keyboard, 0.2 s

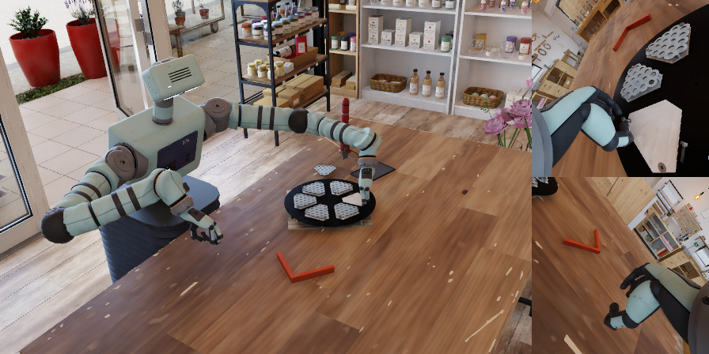R -219 860 1211, 0 100 0, 89 0 -45, 18, tips 14 18 91, 14 60 92, 5 36 62. L 261 967 1555, 0 100 2, 12 -2 99, 8, tips 14 -25 90, 15 -54 91, 6 -36 62. Base. Camera 1007, -3 48 88, 100 7 0

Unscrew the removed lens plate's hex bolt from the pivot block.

-
